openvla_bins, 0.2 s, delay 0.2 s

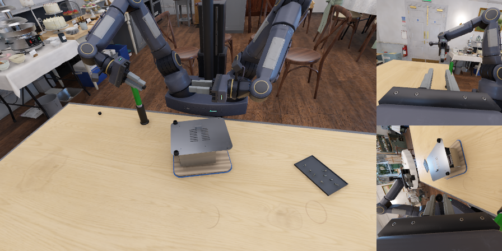R -189 -161 779, 85 50 16, -46 56 69, 18. L 20 -140 692, -96 -11 25, 26 -66 70, 30. Camera 657, -8 -75 -66

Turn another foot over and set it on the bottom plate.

158 134 120 121 146 109 28 128 128 128 128 128 128 70
